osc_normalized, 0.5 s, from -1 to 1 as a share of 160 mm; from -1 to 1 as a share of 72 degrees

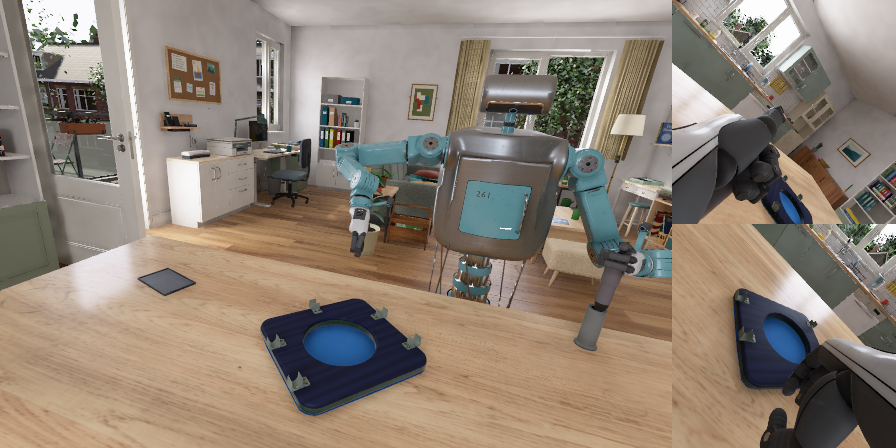R 477 -386 122, 0 0 -100, 100 8 0, 9, tips 17 30 107, 18 64 108, 6 43 74. L 492 153 240, -1 -100 7, -100 1 -4, 0, tips 54 -100 78, 22 -33 63, 5 -30 62. Base. Camera 1350 -204 497, -91 -27 -30, -30 95 7

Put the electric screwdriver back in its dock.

[0.000, 0.000, 0.000, 0.000, 0.000, 0.000, 0.80, 0.000, 0.000, 0.000, 0.000, 0.000, 0.000, 0.000, 0.000, 0.000, 0.028, -0.008, 0.003, 0.000, 0.000, 0.000, 1.00, 0.000, 0.000, 0.000, 0.000, 0.000, 0.000, 0.000, 0.000, 0.000, 0.000, 0.000, 0.000]
